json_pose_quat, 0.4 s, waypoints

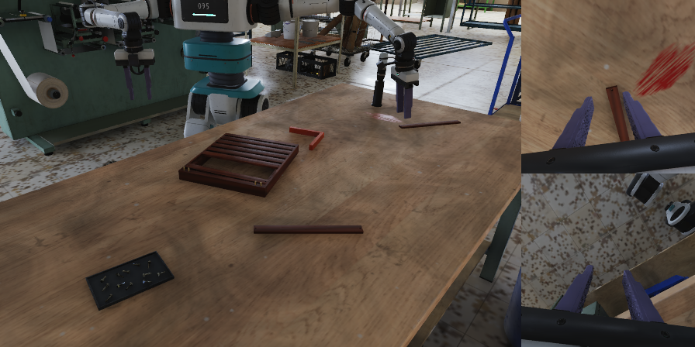R 452 -128 128, -3 -2 -100, -43 90 -1, 52. L 134 803 67, -10 15 -98, -90 -44 2, 51. Base. Camera 1645 751 559, -83 -29 -47, -33 95 0
{"right": {"position": [0.452, -0.128, 0.128], "rotation": [0.017, 0.221, -0.975, 0.007], "gripper": 0.052}, "left": {"position": [0.134, 0.803, 0.067], "rotation": [0.036, -0.846, 0.526, 0.082], "gripper": 0.051}, "base": [0.000, 0.000, 0.000]}

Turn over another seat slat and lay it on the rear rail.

{"left": {"position": [0.121, 0.839, 0.056], "rotation": [0.048, -0.873, 0.477, 0.086]}}
